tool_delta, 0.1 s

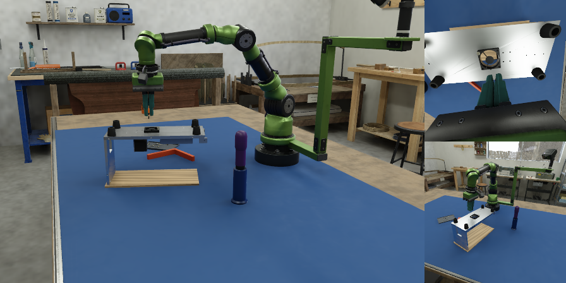R -205 249 1236, -3 99 14, -98 0 -19, 6. Camera 473, 0 27 96, 100 -1 0

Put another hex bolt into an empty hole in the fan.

R535509496503485497499
